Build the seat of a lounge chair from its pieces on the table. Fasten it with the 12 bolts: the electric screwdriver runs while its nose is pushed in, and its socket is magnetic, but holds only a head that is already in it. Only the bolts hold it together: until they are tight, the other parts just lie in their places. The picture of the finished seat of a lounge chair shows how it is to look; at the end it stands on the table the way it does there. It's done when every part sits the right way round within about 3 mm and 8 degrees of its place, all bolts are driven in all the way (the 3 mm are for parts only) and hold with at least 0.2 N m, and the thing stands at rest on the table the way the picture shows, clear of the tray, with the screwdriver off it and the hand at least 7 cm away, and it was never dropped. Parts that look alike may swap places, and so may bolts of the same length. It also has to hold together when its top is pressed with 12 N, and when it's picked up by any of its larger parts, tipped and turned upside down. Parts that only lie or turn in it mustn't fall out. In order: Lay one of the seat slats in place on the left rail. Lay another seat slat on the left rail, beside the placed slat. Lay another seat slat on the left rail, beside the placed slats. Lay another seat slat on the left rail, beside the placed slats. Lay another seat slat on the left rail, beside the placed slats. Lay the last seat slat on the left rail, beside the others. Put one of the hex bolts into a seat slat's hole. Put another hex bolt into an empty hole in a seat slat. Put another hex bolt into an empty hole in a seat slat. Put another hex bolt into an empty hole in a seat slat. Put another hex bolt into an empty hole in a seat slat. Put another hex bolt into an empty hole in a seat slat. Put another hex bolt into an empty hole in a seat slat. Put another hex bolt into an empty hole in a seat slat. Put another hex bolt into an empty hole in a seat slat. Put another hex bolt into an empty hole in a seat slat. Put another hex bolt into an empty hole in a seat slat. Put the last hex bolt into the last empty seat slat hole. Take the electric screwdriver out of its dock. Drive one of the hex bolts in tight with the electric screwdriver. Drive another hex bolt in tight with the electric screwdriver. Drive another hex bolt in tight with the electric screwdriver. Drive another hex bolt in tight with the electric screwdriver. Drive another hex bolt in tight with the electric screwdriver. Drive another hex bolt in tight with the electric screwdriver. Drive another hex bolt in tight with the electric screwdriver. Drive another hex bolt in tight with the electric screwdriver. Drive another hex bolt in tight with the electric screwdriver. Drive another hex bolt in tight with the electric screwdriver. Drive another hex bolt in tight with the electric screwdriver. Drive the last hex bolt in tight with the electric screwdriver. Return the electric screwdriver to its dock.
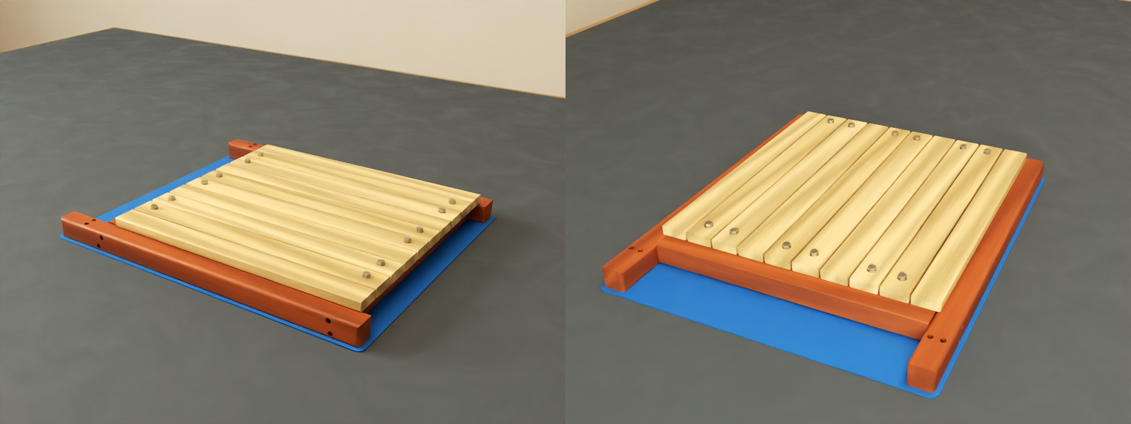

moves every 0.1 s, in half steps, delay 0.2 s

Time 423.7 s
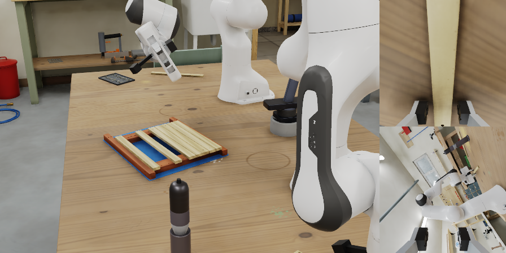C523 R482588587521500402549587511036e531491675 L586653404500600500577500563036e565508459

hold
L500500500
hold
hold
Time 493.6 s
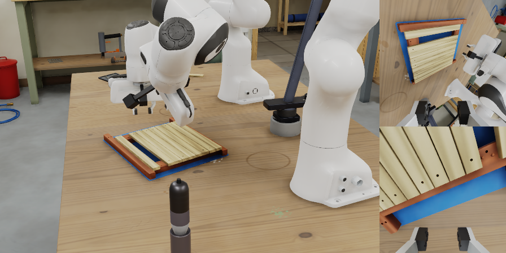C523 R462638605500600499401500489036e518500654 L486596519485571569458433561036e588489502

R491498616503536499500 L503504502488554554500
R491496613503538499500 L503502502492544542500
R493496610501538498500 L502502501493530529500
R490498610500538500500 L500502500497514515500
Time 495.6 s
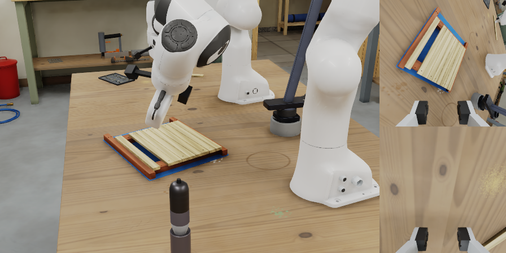C523 R471636720500600499470500595036e526492692 L487597520485571569536440571036e588489501

R567506587503538499500
R568508590503538499500e476508508
R565514590501538498500
R553524580501534498500
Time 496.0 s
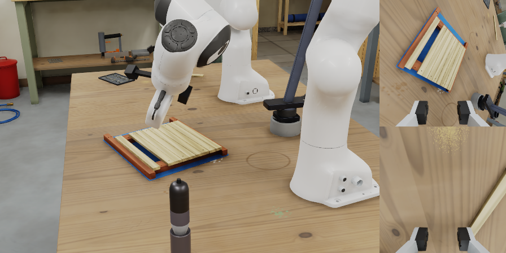C523 R484637739500600499497501600036e529492697 L487597520485571569536440571036e588489501

R541534562501528498500
R523536534501518498500
R508530513
R499518502
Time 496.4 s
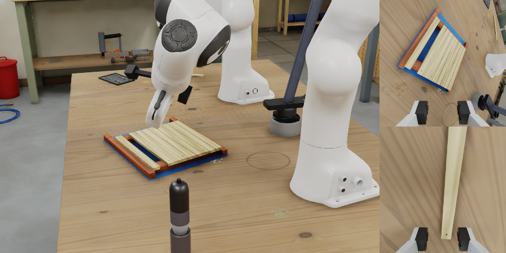C523 R496641755500600499521501598036e518496700 L487597520485571569536440571036e588489501

hold
hold
hold
hold
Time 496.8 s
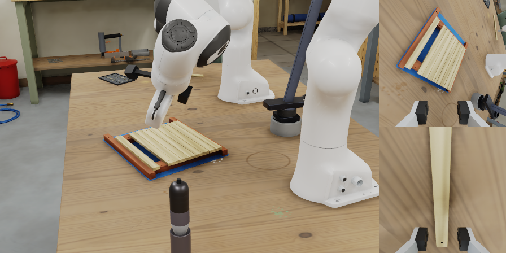C523 R497645757500600500525500597036e512499703 L487597520485571569536440571036e588489501

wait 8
R499504497
R501508496
R502518497
R501526498
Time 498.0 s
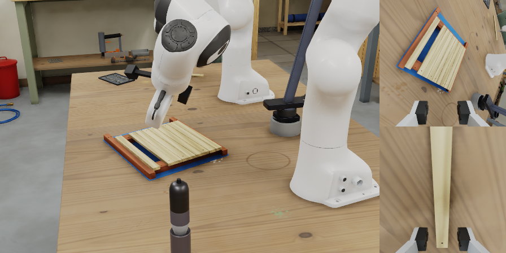C523 R497646756500600500524500597036e512499703 L487597520485571568536440571036e588489501

R501530498
R501526498
R500518500
R500510500
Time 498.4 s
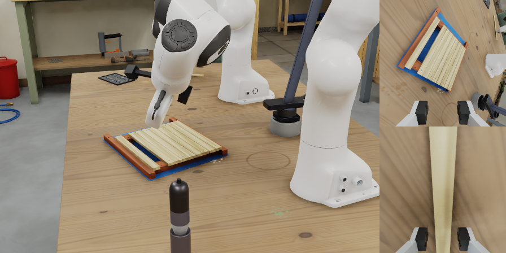C523 R497651756500600500524500597036e507502706 L487597520485571569536440571036e588489501

hold
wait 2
R500500500
hold
R500500500500500500464e511498512
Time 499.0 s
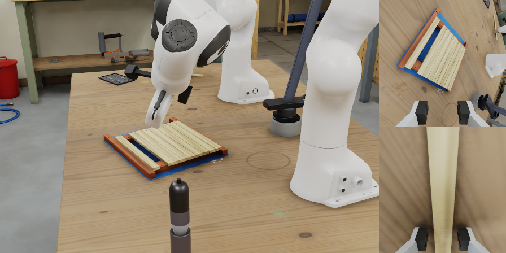C523 R497653756500600500524500597036e505504708 L487597520485571569536440571036e588489501

hold
hold
hold
hold
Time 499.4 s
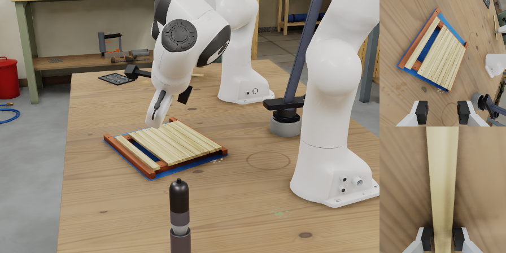C523 R497653756500600500524500597022e507504710 L487597520485571569536440571036e588489501

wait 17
R502492501
R500480500500498500500
R496464495500488500500
R488452485497474501500
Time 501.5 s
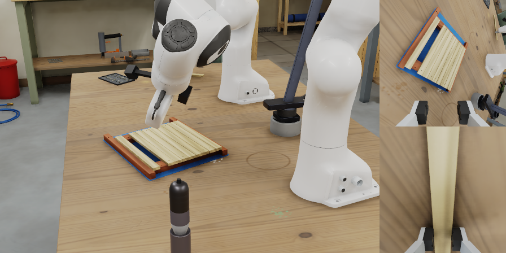C523 R497652756500600500524500597021e507503709 L487597520485571568536440571036e588489501

R469444463493458500500
R453444441491446499500
R442452424491440499500
R438460419489438502500
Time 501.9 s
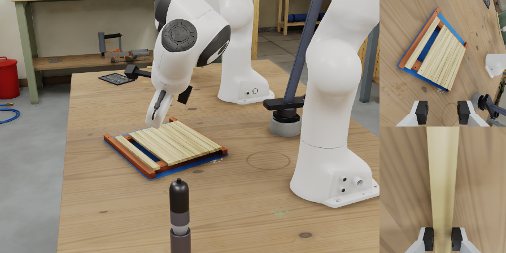C523 R493642751501600497502503600021e517496702 L487597520485571568536440571036e588489501

R435468417488438504500
R431472415488438507500
R431476412488438507500
R431476412488438507500
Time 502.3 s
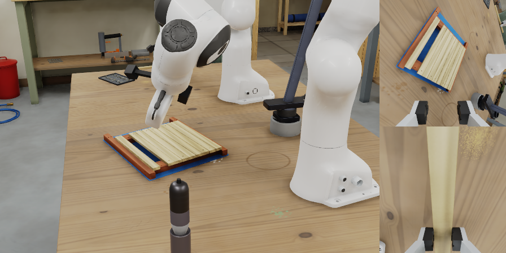C523 R480634734503599490459510590021e531491697 L487597520485571569536440571036e588489501

R438476409487438508500
R444474403486438510500
R450474401486440510500
R457474398486440510500
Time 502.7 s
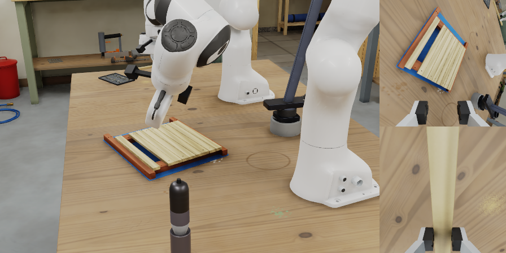C523 R467629715504599484423513562021e534490694 L487597520485571568536440571036e588489501

R468474395485440512500
R475476395487440513500
R483474394486440515500
R490472391486440515500
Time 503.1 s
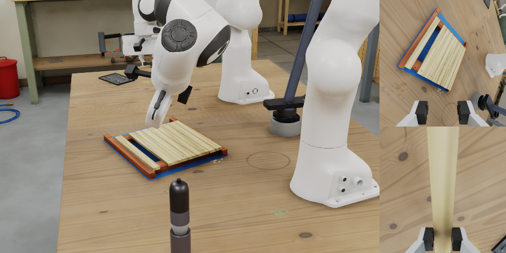C523 R459624694505597477403510522021e536490692 L487597520485571568536440571036e588489501

R497472391485440516500
R500472390485440516500
R502474391484442518500
R501474388485442519500
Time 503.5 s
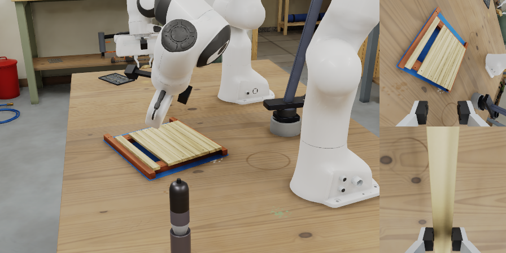C523 R458619671506595471402500478021e539489691 L487597520485571568536440571036e588489501

R501474388484442521500
R501472388484442521500
R506474389484442521500
R506476389483444522500
